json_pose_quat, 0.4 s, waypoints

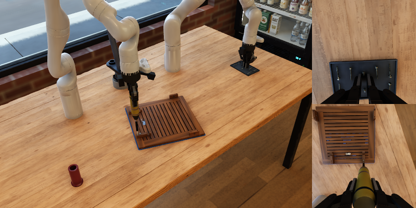R 425 -193 988, 1 0 -100, 91 -41 1, 33. L 342 659 788, 1 0 -100, 99 -12 1, 11. Camera 1337 -752 1770, -64 47 -61, 62 79 -4
{"right": {"position": [0.425, -0.193, 0.988], "rotation": [0.002, 0.838, 0.545, 0.007], "gripper": 0.033}, "left": {"position": [0.342, 0.659, 0.788], "rotation": [0.003, 0.749, 0.663, 0.002], "gripper": 0.011}}

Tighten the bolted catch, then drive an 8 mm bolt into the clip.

{"right": {"position": [0.425, -0.192, 0.986], "gripper": 0.023}, "left": {"position": [0.343, 0.659, 0.786], "rotation": [0.004, 0.749, 0.663, 0.002], "gripper": 0.000}}
